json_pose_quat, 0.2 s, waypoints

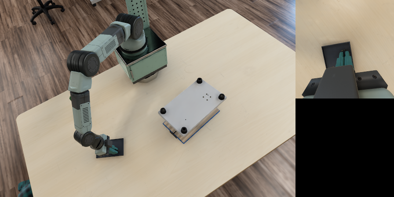R 395 -404 23, 16 32 -93, 90 -44 0, 6. Camera 894 -322 1084, -53 18 -83, 49 86 -13
{"arm": {"position": [0.395, -0.404, 0.023], "rotation": [0.096, -0.834, -0.520, -0.157], "gripper": 0.006}}

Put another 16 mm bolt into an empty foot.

{"arm": {"gripper": 0.021}}
